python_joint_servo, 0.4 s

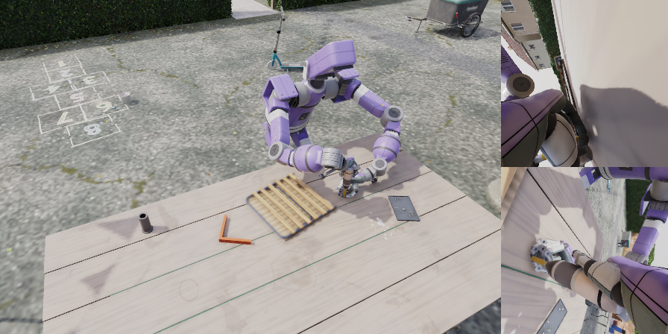R joints 94 26 -28 74 95 -97 -131, 614 -92 166, 54 57 -62, -81 56 -19, 0, tips 70 93 79, 21 42 89, 5 40 76, -13 43 50. L joints 110 24 -106 75 -10 35 4, 563 -99 5, 54 -71 -45, 80 60 0, 0, tips 18 -41 106, 19 -53 107, 7 -45 63, -10 -43 56. Torso joints 304. Base. Camera 1320 -912 1063, -70 31 -64, 42 91 -1
right.servo_j([1.644, 0.461, -0.492, 1.293, 1.664, -1.702, -2.279])
right.gripper.move(0.000)
right.move_thumb(0.070, 0.093, 0.079)
right.move_index(0.021, 0.042, 0.089)
right.move_middle(0.005, 0.040, 0.076)
right.move_ring(-0.013, 0.043, 0.050)
left.servo_j([1.924, 0.419, -1.859, 1.316, -0.181, 0.613, 0.077])
left.gripper.move(0.000)
left.move_thumb(0.018, -0.041, 0.106)
left.move_index(0.019, -0.053, 0.107)
left.move_middle(0.007, -0.045, 0.063)
left.move_ring(-0.010, -0.043, 0.056)
torso.move(0.304)
base.move(0.000, 0.000, 0.000)

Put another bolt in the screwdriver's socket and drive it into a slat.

right.servo_j([1.635, 0.463, -0.488, 1.298, 1.664, -1.694, -2.281])
right.move_thumb(0.065, 0.095, 0.081)
right.move_index(0.021, 0.040, 0.083)
right.move_middle(0.005, 0.041, 0.069)
right.move_ring(-0.012, 0.046, 0.047)
left.servo_j([1.922, 0.418, -1.859, 1.314, -0.182, 0.613, 0.076])
left.move_thumb(0.020, -0.047, 0.103)
left.move_index(0.020, -0.048, 0.105)
left.move_middle(0.007, -0.044, 0.064)
left.move_ring(-0.010, -0.042, 0.057)
